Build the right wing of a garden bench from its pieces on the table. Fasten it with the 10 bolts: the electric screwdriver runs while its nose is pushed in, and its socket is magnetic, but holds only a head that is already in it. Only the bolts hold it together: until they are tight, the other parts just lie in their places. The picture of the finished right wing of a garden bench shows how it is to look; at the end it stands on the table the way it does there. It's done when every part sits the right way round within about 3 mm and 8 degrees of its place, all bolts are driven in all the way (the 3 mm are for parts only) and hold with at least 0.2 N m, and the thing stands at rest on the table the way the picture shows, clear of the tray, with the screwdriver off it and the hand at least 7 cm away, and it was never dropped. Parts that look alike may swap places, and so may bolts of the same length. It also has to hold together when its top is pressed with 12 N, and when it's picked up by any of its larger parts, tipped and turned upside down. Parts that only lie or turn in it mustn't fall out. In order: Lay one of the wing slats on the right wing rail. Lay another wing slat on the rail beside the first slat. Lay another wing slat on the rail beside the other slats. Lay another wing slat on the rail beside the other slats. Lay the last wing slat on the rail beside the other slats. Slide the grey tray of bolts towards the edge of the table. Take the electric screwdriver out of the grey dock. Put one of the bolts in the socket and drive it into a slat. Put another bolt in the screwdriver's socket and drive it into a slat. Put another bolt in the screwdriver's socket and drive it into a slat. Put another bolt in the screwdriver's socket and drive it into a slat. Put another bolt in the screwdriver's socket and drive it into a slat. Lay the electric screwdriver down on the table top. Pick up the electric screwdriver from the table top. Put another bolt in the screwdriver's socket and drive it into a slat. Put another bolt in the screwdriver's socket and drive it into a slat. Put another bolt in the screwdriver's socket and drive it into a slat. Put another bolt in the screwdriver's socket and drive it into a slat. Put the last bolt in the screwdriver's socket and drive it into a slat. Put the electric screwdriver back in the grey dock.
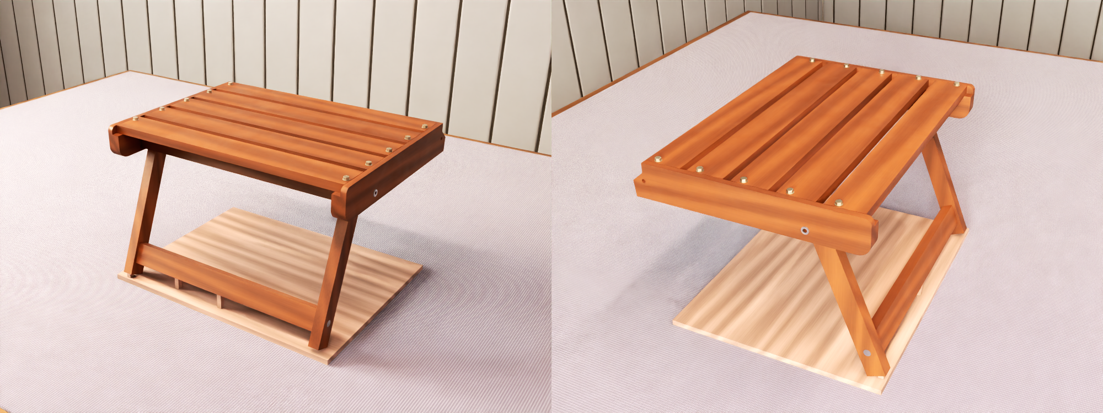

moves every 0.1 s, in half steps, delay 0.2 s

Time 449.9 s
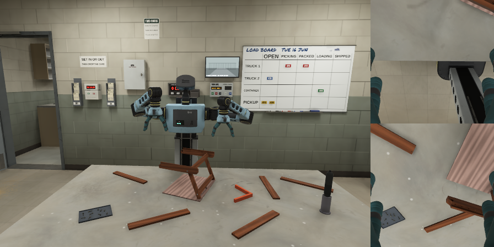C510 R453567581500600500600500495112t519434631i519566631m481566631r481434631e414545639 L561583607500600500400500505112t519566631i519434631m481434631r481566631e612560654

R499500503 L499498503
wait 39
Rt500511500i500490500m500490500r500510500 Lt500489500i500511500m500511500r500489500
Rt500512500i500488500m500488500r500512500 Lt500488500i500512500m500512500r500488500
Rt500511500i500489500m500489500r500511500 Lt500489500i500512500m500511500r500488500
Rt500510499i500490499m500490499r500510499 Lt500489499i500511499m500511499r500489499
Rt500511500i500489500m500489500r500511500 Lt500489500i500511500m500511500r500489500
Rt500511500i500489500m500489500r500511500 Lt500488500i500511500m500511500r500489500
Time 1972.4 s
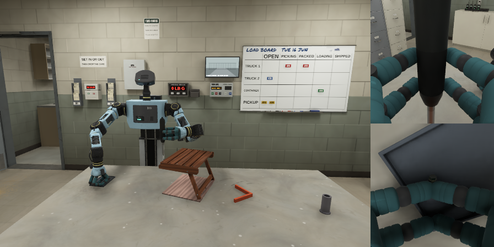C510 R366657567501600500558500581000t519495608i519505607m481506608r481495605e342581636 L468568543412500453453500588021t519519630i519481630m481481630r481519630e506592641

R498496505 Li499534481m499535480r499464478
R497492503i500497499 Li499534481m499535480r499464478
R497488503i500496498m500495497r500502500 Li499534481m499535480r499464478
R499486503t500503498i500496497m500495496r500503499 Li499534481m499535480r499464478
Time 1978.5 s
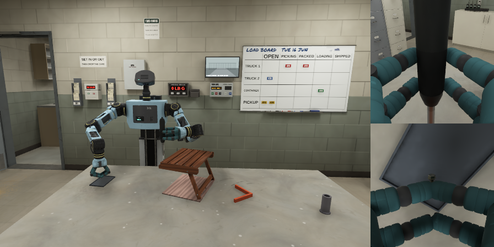C510 R366645573500600500593500537000t519495608i519504608m481505609r481494606e331579640 L468569542412500453453500588021t519519630i519481630m481481630r481519630e506592641

R500496520499546498500 Li499534480m499536479r499464478
R500496520500544500500 Li499534480m499535479r499464478
R500496520500546500500 Li499534480m499535479r499464478
R501496517500546500500 Li499534480m499535479r499464478
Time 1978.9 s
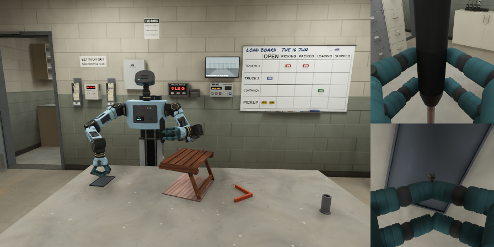C510 R367645575500600500599500510000t519495608i519504608m481505609r481494606e328580642 L468569543412500453453500588021t519519630i519481630m481481630r481519630e506592641

R501496517500546500500 Li499534480m499536479r499464478
R501498519502544499500 Li499534480m499536479r499464478
R500498520502544499500e493500505 Lm499536479r499464478
R500496520500546500500 Lm499535479r499464478
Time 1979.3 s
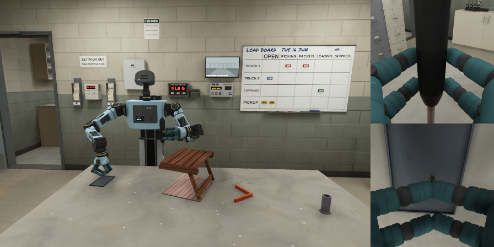C510 R367644578500600500599500483000t519495608i519504608m481505609r481494606e327581643 L468569543412500453453500588021t519519630i519481630m481481630r481519630e506592641

R499496518500546500500 Lm499535479r499464478
R501496519500546500500 Lm499536479r499464478
R501496517500546500500 Lm499536479r499464478
R501496517500544500500t500504498 Lm499536479r499464478
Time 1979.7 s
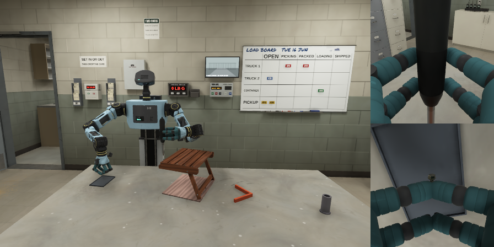C510 R367644581500600500590500457000t519495608i519504608m481505609r481494606e325581645 L468568543412500453453500588021t519519630i519481630m481481630r481519630e506592641

R501498519500544500500 Lm499536479r499464478
R501496519499544498500 Lm499536479r499464478
R501496519499546498500i500494495 Lm499536479r499464478
R500496520502546499500 Lm499536479r499464478
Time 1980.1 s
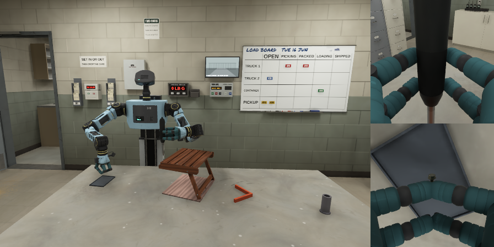C510 R368643583500600500576500435000t519496609i519504609m481505609r481494606e323583647 L468569543412500453453500588021t519519630i519481630m481481630r481519630e506592641

R499496518502546499500 Lm499536479r499464478
R501496517500546500500 Lm499536479r499464478
R501498519500546500500 L495498504m499536479r499464478
R501496519500544500500 L487496505504500500500m499536479r499464478
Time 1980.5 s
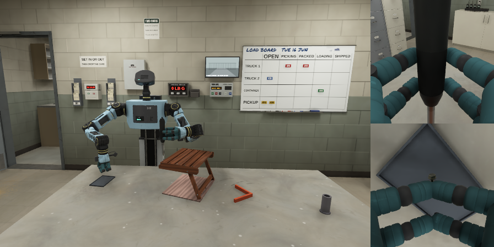C510 R368643586500600500555500416000t519496609i519505609m481505609r481494606e322584648 L468569543412500453453500588021t519519630i519481630m481481630r481519630e506592641

R501496517500546500500 L472496510510500502500m499536479r499464478
R501496517500546500500 L450496514519498503500m499536479r499464478
R499496518500546500500 L428496519525498503500m499536479r499464478
R500496520500544500500e494502507 L406496524534498503500m499536479r499464478
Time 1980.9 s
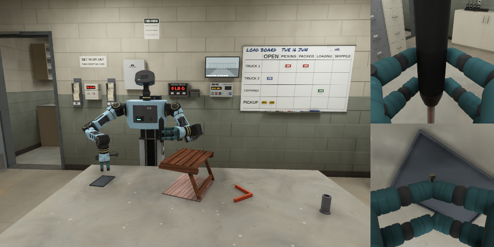C510 R368642589500600500530500405000t519496609i519505609m481505609r481494606e321586650 L465568543412501453453497588021t519519630i519481630m481481630r481519630e505593642

R501496519500544500500 L392496528539498505500m499536479r499464478
R501496519500544500500 L384498529544498506500m499536479r499464478
R501496519500546500500 L382498528544496506500m499536479r499464478
R501496519500546500500 L380496529544496506500m499536479r499464478
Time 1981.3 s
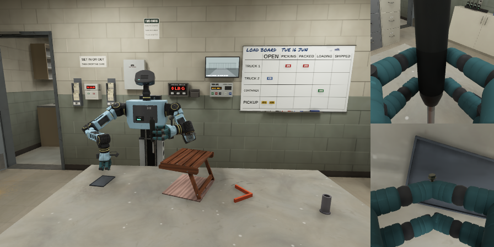C510 R368642592500600500504500400000t519496609i519505609m481505609r481494606e320586652 L449569546413509452452478585021t519519630i519481630m481481630r481519630e503595642

R501498519500546500500 L380496529544494506500m499536479r499464478
R501496517500546500500 L380494530544494506500m499536479r499464478
R501496519500546500500 L382496530544492506500t500478491i499534481m499536479r499464478
R501496519500546500500 L390508528543490504500i499534481m499536479r499464478e458488478
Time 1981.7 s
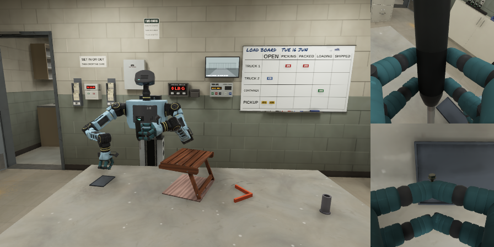C510 R368641594500600500476500403000t519496609i519505609m481505609r481494606e319588654 L429569550413519454451455574021t519519630i519481630m481481630r481519630e498595640

R501496519500544500500 L404524525543490504500i499534480m499536479r499464478
R501498519500544500500 L422548522543488504500i499534480m499536479r499464478
R502496516500544500500 L440570516543488504500i499534480m499536479r499464478
R502496516500546500500 L456590514543486504500i499534480m499536479r499464478
